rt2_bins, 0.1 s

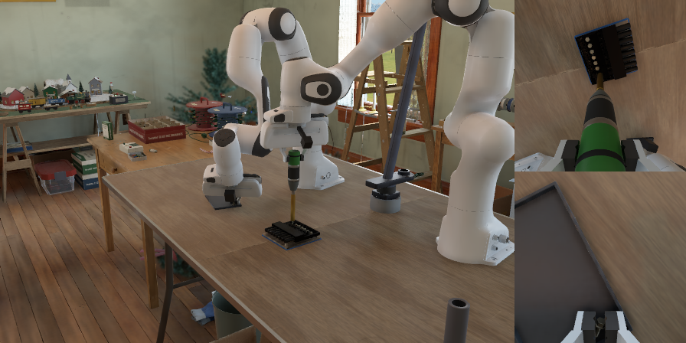R 411 -311 19, -27 -32 -91, -77 64 0, 8. L 364 -21 234, 2 -1 -100, 97 -26 2, 35. Camera 1202 1146 635, -50 -82 -30, -85 52 -2

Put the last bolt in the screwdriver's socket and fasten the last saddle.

0 128 128 128 128 128 128 255 128 128 127 128 128 128 255
